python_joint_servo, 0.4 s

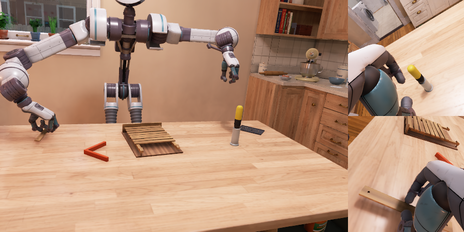R joints 38 63 -27 90 99 -79 -67, 545 -457 29, -20 -2 -98, 22 97 -7, 7, tips 24 37 134, 27 74 136, 9 55 79. L joints 78 90 -58 123 63 -61 47, 598 477 305, 1 0 -100, -99 -12 -1, 18, tips 24 -31 134, 25 -85 136, 8 -55 93. Torso joints 490. Base. Camera 1924 -261 539, -91 30 -29, 29 95 8
right.servo_j([0.669, 1.099, -0.476, 1.573, 1.726, -1.371, -1.170])
right.gripper.move(0.007)
right.move_thumb(0.024, 0.037, 0.134)
right.move_index(0.027, 0.074, 0.136)
right.move_middle(0.009, 0.055, 0.079)
left.servo_j([1.366, 1.579, -1.020, 2.143, 1.101, -1.059, 0.812])
left.gripper.move(0.018)
left.move_thumb(0.024, -0.031, 0.134)
left.move_index(0.025, -0.085, 0.136)
left.move_middle(0.008, -0.055, 0.093)
torso.move(0.490)
base.move(0.000, 0.000, 0.000)

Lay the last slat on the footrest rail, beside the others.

right.servo_j([0.836, 0.992, -0.582, 1.651, 1.519, -1.429, -0.661])
right.gripper.move(0.000)
right.move_thumb(0.024, 0.043, 0.131)
right.move_index(0.028, 0.068, 0.134)
right.move_middle(0.009, 0.056, 0.078)
left.servo_j([1.366, 1.580, -1.020, 2.143, 1.102, -1.057, 0.812])
left.move_index(0.026, -0.085, 0.136)
